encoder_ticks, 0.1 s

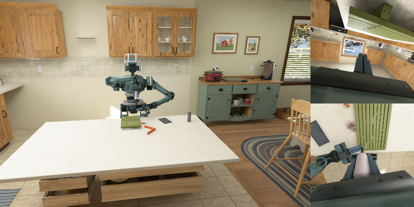R joints 106 11 -85 85 -75 99 -115, 439 15 1037, 0 0 -100, 18 -98 0, 33. L joints 48 51 -75 109 -24 18 -99, 437 24 881, 25 -96 -13, 97 26 0, 1. Torso joints 331. Base. Camera 2499 -86 1568, -95 14 -29, 15 99 0
3254,2172,1080,3010,1195,3175,743,33,2590,2631,1191,3284,1772,2258,921,1,331,0,0,2048

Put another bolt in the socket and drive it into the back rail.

3257,2169,1081,3007,1197,3178,744,1,2583,2631,1200,3285,1775,2260,916,0,332,0,0,2048
